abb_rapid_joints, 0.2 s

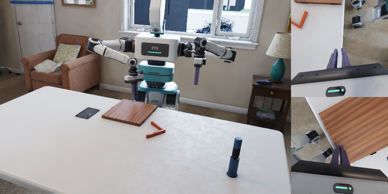R joints 100 36 -115 134 -106 65 56, 323 -98 52, 12 12 -99, 70 -71 0, 6. L joints 91 66 -67 113 -80 111 -41, 389 320 235, 0 0 -100, -100 0 0, 16. Torso joints 308. Base. Camera 2025 326 767, -91 -19 -37, -21 98 3
T_ROB_R: MoveAbsJ [99.7,36.4,-114.9,134.1,-106.2,65.4,55.7], vmax, fine, tool0;
T_ROB_R: g_MoveTo 6.0;
T_ROB_L: MoveAbsJ [90.7,66.5,-67.3,113.5,-80.1,111.1,-41.1], vmax, fine, tool0;
T_ROB_L: g_MoveTo 16.0;
Set_torso [307.9];
Set_base [0.0,0.0,0.0];

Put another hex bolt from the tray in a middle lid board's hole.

T_ROB_R: MoveAbsJ [99.3,36.5,-115.3,134.0,-106.9,65.2,55.8], vmax, fine, tool0;
T_ROB_R: g_MoveTo 0.3;
Set_base [0.0,-0.1,0.0];
